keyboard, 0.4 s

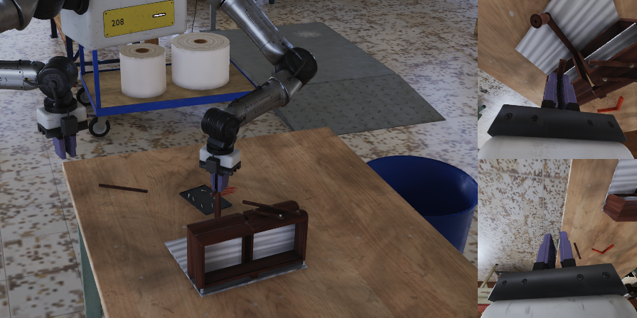R -367 756 1469, 0 100 0, 81 0 58, 12. L -28 961 1690, 0 100 1, 89 0 -46, 7. Base. Camera 1174, 1 46 89, 100 -2 0

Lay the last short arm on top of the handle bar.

L> d20 f7 s73 q6 x7
